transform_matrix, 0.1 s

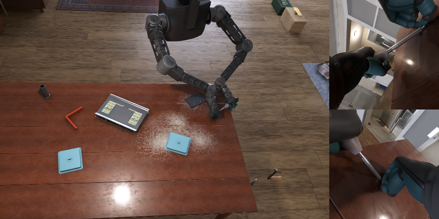R 605 29 -4, 0 0 -100, 100 7 0, 0, tips 17 41 106, 19 50 107, 7 45 63, -10 43 56. L 618 190 26, 56 39 -73, -83 26 -50, 0, tips 36 -63 103, 20 -35 70, 6 -33 70, -9 -31 65. Base. Camera 1382 -779 1419, -53 28 -80, 36 93 8
right matrix: -0.069 0.998 0.003 0.605 0.998 0.069 0.000 0.029 0.000 0.003 -1.000 -0.004; gripper: 0.000; thumb: 0.017 0.041 0.106; index: 0.019 0.050 0.107; middle: 0.007 0.045 0.063; ring: -0.010 0.043 0.056
left matrix: 0.010 -0.825 0.565 0.618 -0.882 0.259 0.393 0.190 -0.471 -0.502 -0.725 0.026; gripper: 0.000; thumb: 0.036 -0.063 0.103; index: 0.020 -0.035 0.070; middle: 0.006 -0.033 0.070; ring: -0.009 -0.031 0.065
base: 0.000 0.000 0.000

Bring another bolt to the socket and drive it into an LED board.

right matrix: -0.069 0.998 0.001 0.604 0.998 0.069 -0.002 0.028 -0.002 0.001 -1.000 -0.006; thumb: 0.021 0.061 0.091; index: 0.025 0.031 0.091; ring: -0.010 0.043 0.055
left matrix: 0.014 -0.827 0.562 0.619 -0.880 0.256 0.399 0.188 -0.474 -0.500 -0.725 0.026; thumb: 0.035 -0.064 0.102; index: 0.021 -0.045 0.056; middle: 0.005 -0.047 0.061; ring: -0.009 -0.043 0.051
